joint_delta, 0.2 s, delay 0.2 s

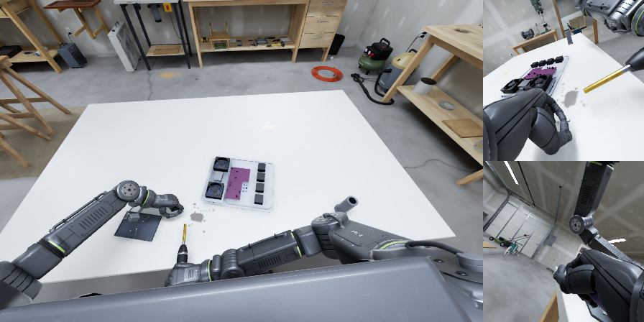R joints 28 14 -106 95 60 8 -23, 137 205 826, -19 69 -70, 11 72 68, 0, tips 30 55 85, 17 32 57, 5 30 59, -7 24 57, -18 23 57. L joints 17 51 -44 89 94 -61 -53, 371 224 786, -32 -11 -94, -37 93 2, 0, tips 15 -34 89, 16 -45 91, 6 -37 55, -9 -35 49, -18 -34 45. Torso joints 792. Base. Head -6 54. Camera 125 -6 1453, 58 -6 -81, -10 -99 0

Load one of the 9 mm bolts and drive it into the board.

R598405379373486576601500t499503498i499506489m500508483r499511486l498511481 L540432476395515426407500t500499500i500502499m500500500r500500500l500500500 B500500500 E500500
